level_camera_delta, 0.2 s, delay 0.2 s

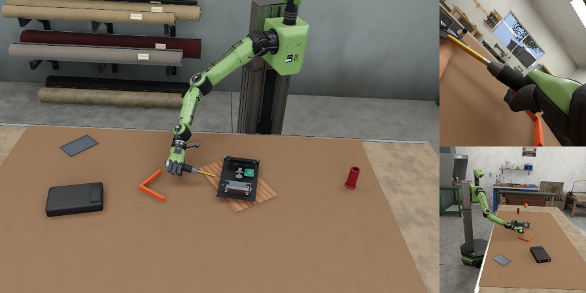R -141 1175 1316, -19 83 -52, 2 -53 -85, 0, tips 35 64 103, 20 38 68, 5 37 67, -10 35 61. Base. Camera 1953, 3 60 80, 100 -4 0

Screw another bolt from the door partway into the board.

R507505502501500500500t499501500i500507490m500509492r500510493
